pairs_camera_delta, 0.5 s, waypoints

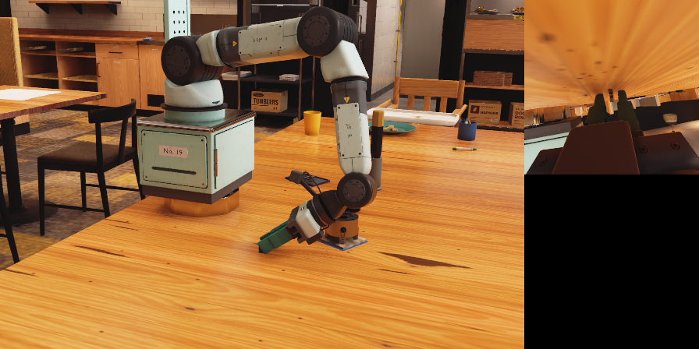R 10 145 1256, -81 51 28, -16 26 -95, 20. Camera 498, 1 -96 -27

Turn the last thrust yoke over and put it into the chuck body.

position x=-10 y=+0 z=+1 rotation rx=-5.8 ry=+9.3 rz=-33.3
